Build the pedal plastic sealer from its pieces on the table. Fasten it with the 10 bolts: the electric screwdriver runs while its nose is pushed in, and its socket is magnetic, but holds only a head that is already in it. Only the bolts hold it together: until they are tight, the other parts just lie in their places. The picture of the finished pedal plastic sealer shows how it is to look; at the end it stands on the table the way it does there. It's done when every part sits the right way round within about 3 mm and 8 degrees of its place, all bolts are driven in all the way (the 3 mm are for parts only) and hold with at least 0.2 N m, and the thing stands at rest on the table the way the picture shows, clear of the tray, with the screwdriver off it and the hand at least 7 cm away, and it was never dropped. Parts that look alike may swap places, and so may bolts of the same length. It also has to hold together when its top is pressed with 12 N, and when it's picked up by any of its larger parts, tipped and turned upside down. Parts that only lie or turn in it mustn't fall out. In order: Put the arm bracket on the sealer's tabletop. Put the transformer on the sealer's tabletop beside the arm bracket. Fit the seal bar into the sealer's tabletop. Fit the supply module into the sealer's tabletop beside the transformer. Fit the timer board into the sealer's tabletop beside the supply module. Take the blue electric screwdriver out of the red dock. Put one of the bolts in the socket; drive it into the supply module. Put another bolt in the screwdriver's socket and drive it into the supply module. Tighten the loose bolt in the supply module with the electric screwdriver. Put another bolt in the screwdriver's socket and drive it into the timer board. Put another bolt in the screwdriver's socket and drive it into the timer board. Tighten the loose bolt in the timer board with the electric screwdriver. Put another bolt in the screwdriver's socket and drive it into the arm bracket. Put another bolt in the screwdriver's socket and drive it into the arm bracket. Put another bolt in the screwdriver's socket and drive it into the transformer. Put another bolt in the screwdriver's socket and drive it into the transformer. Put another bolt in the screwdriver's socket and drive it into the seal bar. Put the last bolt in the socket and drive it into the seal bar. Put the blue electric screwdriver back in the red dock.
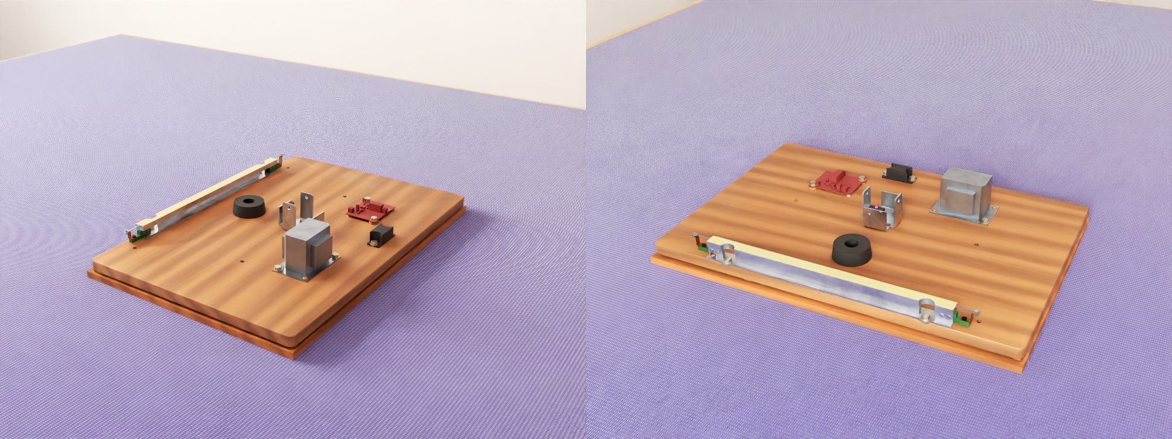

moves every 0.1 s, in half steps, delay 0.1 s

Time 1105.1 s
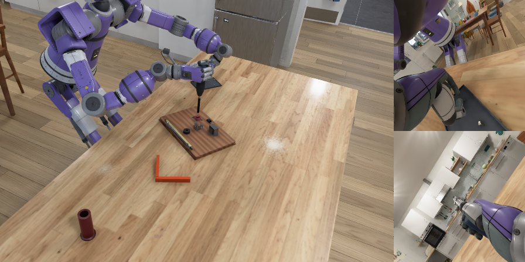C538 R528657568583492555554495416000t566595580i522540579m505537577r489535574e412694538 L519734664493600498598507517002t517466606i519441608m506456574r490460566e487670697

L498514501
hold
L500502500
Lt500500501
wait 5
Lt500496501i500505500
hold
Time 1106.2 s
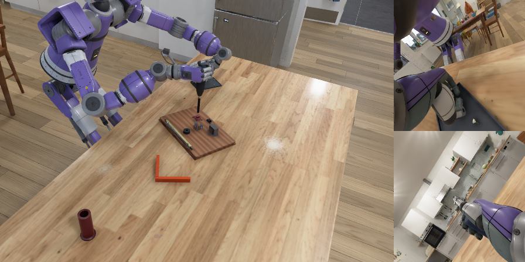C538 R528657568583492555554495416000t566595580i522540579m505537577r489535574e412694538 L519736664493600499598507517001t517465606i519441608m506456574r490460566e486671697

Li500505500
Li501505500
Lt500499500
L500504500t500497500
Lt500501500i500501500
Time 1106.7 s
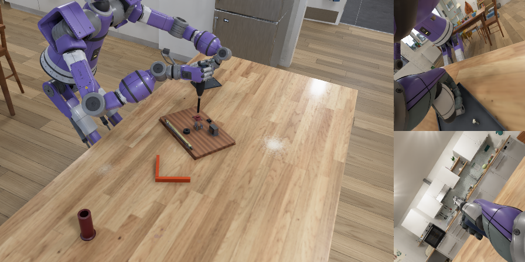C538 R528657568583492555554495416000t566595580i522540579m505537577r489535574e412694538 L519736664493600499598507517000t517461606i519448608m506456574r490460566e487671697

Lt500499499i500503499m500500499r500500499
Lt501497497i501505497m500500497r500500497
Lt501496498
L500504500m500500497r500500497
Li500504498m500500497r500500497
